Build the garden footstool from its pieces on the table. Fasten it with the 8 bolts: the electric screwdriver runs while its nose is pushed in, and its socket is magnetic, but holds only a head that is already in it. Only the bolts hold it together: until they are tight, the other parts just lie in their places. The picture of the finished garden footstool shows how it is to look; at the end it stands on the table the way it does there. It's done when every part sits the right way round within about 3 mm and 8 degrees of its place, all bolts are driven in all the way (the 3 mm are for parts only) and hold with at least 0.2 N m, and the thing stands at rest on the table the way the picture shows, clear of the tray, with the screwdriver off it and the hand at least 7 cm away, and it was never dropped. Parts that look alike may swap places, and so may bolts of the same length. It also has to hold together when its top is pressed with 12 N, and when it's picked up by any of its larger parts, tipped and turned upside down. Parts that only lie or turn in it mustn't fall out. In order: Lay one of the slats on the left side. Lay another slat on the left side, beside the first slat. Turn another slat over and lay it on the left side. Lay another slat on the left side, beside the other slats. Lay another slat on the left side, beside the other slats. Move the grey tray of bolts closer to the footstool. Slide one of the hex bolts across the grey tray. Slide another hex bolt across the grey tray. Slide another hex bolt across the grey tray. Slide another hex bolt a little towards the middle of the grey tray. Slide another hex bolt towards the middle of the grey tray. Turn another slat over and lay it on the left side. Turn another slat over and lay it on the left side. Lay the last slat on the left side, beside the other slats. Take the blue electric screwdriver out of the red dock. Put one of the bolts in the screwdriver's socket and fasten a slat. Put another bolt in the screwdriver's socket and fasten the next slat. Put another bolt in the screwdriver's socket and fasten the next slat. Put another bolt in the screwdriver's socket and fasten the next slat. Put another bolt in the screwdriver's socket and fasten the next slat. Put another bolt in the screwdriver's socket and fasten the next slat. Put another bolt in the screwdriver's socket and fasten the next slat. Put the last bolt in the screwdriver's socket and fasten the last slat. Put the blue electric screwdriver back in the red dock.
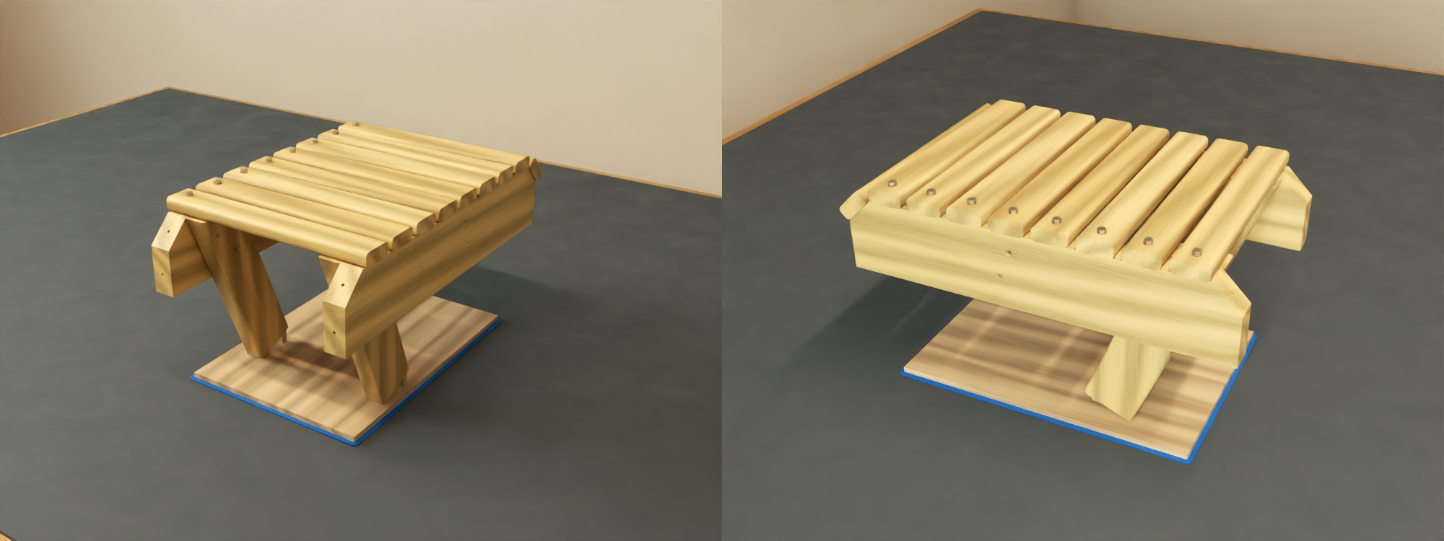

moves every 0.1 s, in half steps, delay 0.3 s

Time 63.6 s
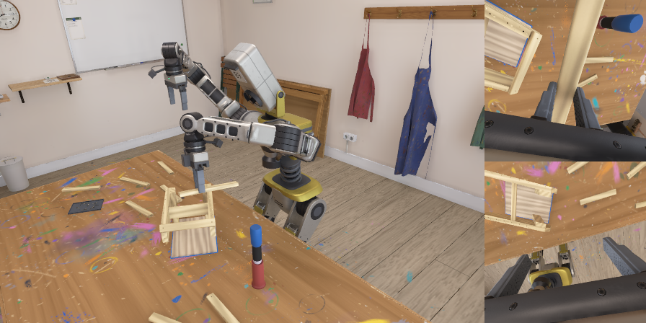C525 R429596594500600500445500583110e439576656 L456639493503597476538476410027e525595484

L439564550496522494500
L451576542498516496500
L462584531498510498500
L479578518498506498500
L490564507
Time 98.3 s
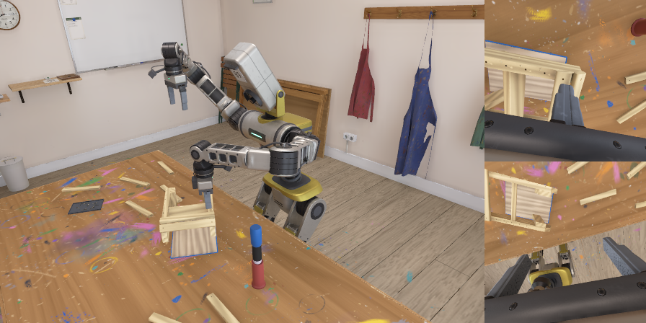C525 R429596594500600500445500583110e439575656 L460667512501600500508500400000e523609479

L519534402500542500500
L519538402500542500500
L517540403500542502500
L513544405500542502500
L511546407498540502500
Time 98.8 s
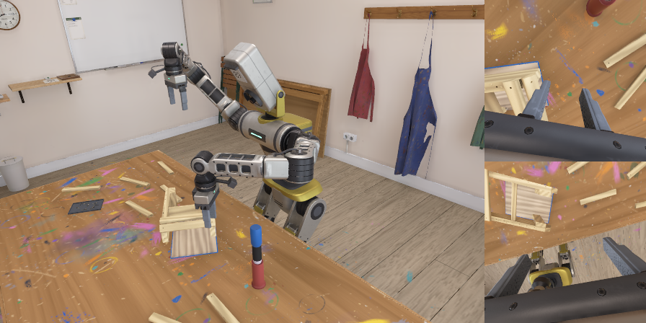C525 R429596593500600500445500583110e439576656 L464669488501600500473501404045e534614474

L512550411498540500500e504518498
L512550413500540500500
L512552417500538500500
L513554423498534502500
L510552439498526502500
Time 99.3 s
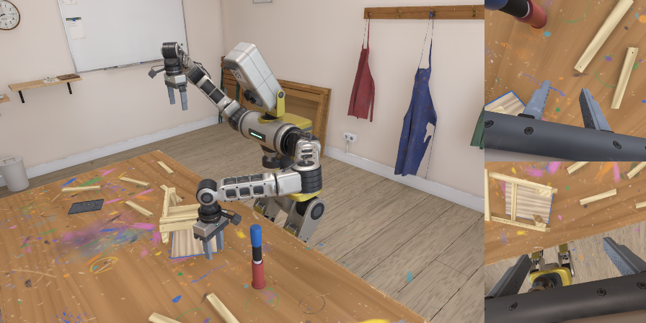C525 R429597593500600500445500583110e439576656 L468681462500600500440501420045e539621473

L507548457498518500500
L502538478498512500500
L499526490
L500514498
L500504500500500500500
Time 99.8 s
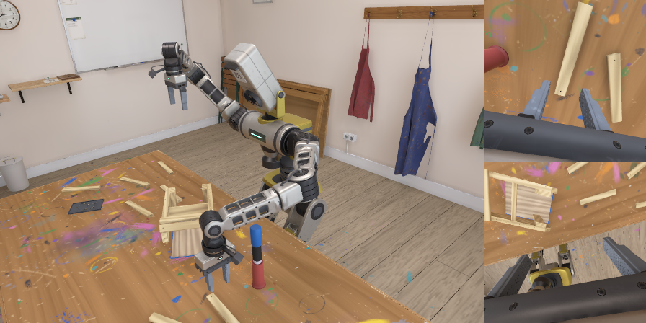C525 R429596593500600500445500583110e439576656 L471694444500600500421500439045e536627473

hold
hold
hold
hold
hold
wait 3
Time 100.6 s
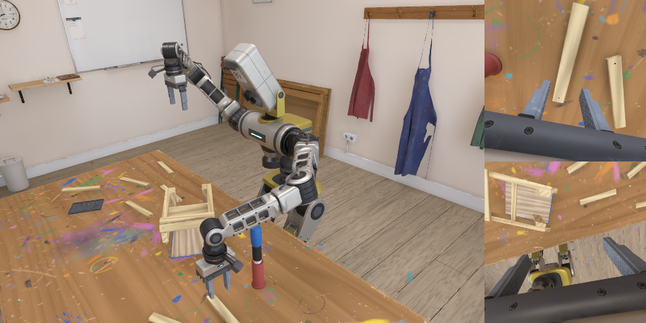C525 R429596593500600500445500583110e439576656 L471698443500600500419500441045e535629473

L500502500
L500508500
L500518500
L500534502
L500548502
L502556500
L504556500
L502550500
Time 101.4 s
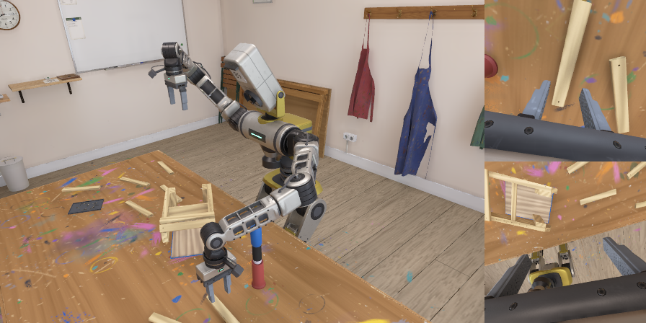C525 R429596593500600500445500583110e439576656 L471703443500600500419500441045e535631473

L500538500
L500526498500498500500
L500516498
L500506500
hold
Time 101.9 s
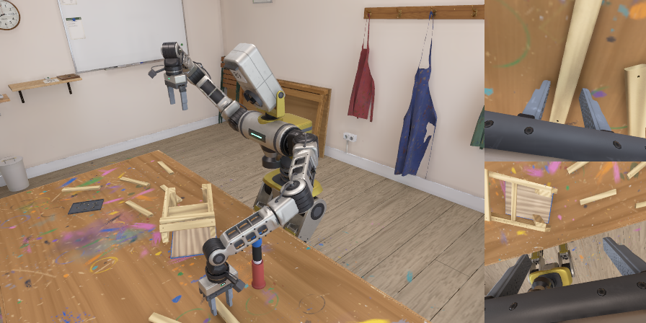C525 R429596593500600500445500583110e439576656 L471716443500600500419500441045e532637474

L500500500500500500460
L500500500500500500460
L500500500500500500460
L500500500500500500490
L500500500500500500490
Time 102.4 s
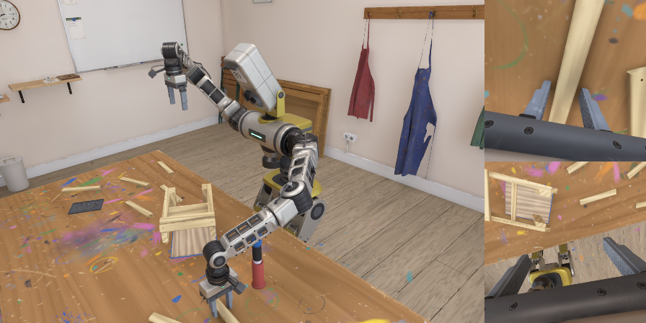C525 R429596593500600500445500583110e439576656 L471717443500600500420500441029e532638474

L500500500500500500490
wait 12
L500498500
L500486502
L498468502
L498442502500502500500
L498418502500504500500
L497404508500506500500e518450495
L493400515498510500500
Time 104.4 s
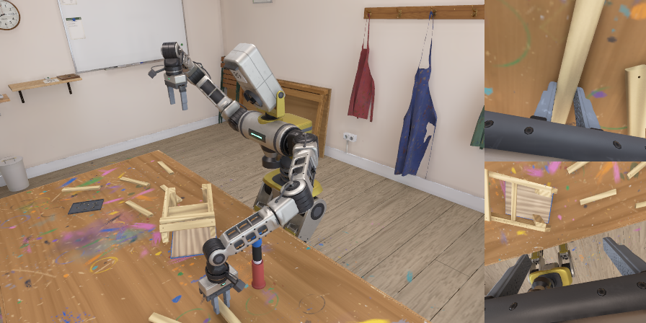C525 R429596593500600500445500583110e439576656 L471714443500600500419500441027e532637474

L490400523498518500500
L488402531498524498500
L487404539496532496500
L483410549494538496500
L480420558494544496500
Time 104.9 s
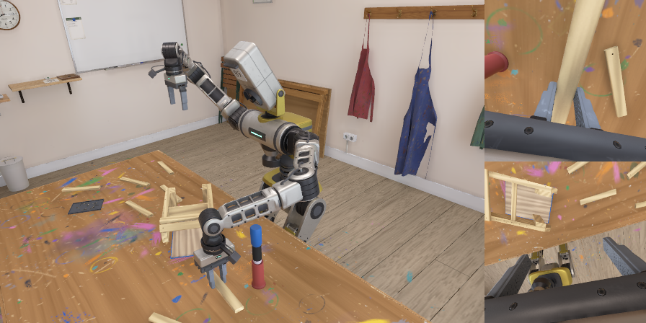C525 R429597593500600500445500583110e439575657 L470690447499600499415499448027e537625473

L480428564494548496500
L479438572494554494500
L475446576493558492500e475466514
L473456578493560490500
L472462580493560490500
